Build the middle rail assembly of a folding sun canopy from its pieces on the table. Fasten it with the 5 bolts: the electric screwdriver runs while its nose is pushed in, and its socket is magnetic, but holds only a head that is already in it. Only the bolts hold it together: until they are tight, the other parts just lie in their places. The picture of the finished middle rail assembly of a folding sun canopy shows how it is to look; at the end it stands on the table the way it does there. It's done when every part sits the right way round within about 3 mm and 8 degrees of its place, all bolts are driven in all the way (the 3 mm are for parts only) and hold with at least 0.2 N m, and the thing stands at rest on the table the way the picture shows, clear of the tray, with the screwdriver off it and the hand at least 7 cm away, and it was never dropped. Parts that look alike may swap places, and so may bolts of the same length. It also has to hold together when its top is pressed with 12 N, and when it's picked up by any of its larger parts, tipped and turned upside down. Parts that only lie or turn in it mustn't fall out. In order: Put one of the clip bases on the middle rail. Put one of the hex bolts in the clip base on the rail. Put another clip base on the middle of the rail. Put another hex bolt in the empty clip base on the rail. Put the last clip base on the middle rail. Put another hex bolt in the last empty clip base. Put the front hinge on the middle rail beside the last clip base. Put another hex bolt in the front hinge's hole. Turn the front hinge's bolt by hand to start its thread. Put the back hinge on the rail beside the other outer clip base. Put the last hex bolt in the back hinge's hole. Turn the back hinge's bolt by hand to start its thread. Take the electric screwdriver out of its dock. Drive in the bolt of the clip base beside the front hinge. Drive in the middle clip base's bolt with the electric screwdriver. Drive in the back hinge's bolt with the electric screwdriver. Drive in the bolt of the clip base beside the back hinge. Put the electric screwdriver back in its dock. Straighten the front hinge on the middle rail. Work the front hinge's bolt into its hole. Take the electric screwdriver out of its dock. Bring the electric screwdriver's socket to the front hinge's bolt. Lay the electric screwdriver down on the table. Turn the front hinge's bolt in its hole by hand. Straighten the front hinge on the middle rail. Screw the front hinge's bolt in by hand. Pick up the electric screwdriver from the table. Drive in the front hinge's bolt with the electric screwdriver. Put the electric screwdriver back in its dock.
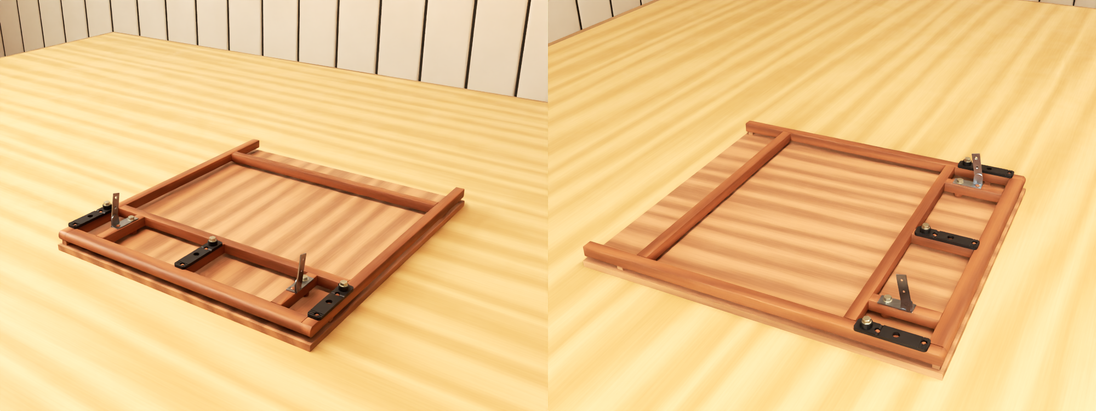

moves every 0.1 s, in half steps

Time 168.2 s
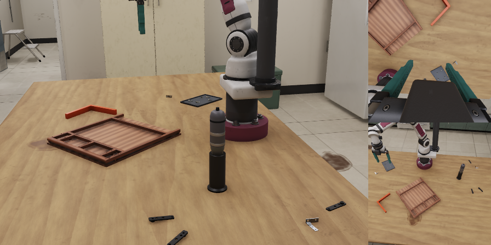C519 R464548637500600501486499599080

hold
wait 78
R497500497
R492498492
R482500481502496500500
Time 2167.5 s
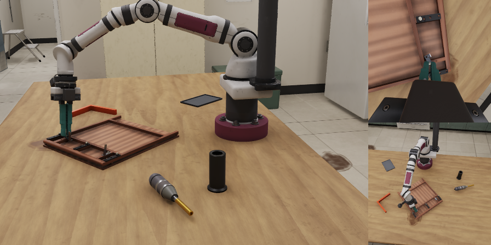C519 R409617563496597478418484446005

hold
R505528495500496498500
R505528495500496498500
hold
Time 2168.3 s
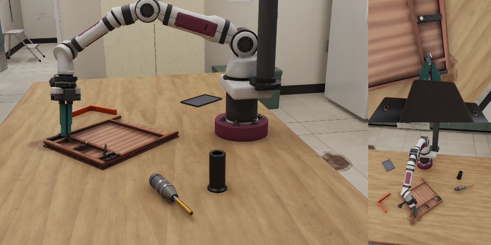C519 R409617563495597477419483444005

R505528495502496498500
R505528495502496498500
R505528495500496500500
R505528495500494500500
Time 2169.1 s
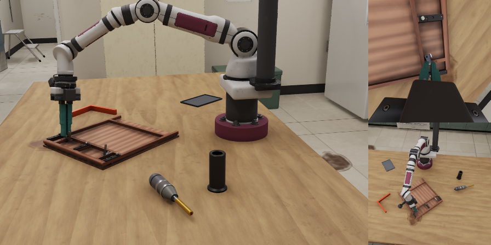C519 R409617563496597478421483441005

R505528495500496498500
R505528495500494500500
hold
hold
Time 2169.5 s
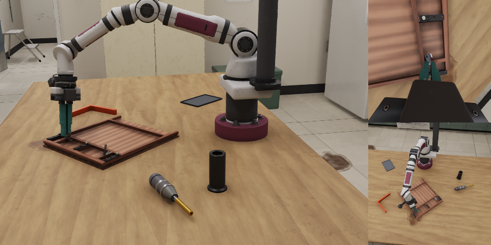C519 R409617563495597477422482440005

R505528495500496498500
hold
R505528495502496498500
R505528495502496500500
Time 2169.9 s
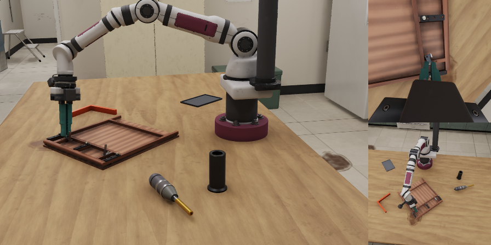C519 R409617563496597478423483439005

R505528495500494500500
hold
hold
R505528495502496498500
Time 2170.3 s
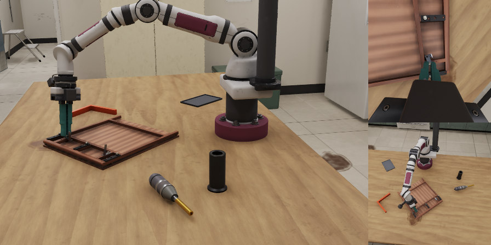C519 R409617563495597477424482438005

hold
R505528495500496498500
R505528495500496500500
hold
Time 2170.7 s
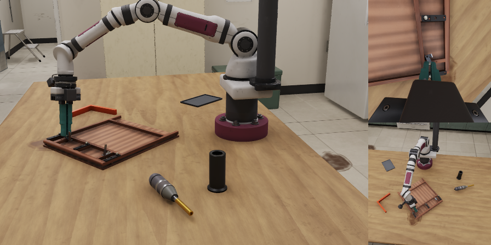C519 R409617563495597477425482437005

R506528493500496498500
R506528493500494498500
hold
R505528495
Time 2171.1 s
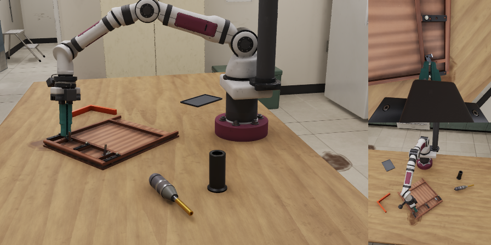C519 R409617563496597478426482435005

R505528495500496498500
hold
R505528495502496500500
hold
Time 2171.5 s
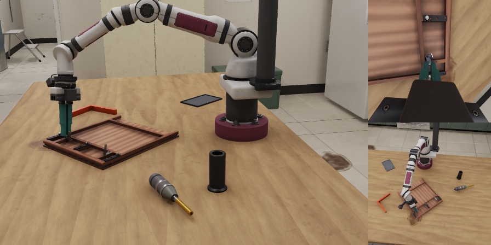C519 R409617563495597478427481435005

R505528495500496498500
R505528495500496498500
R505528497500496498500
R505528497500496500500
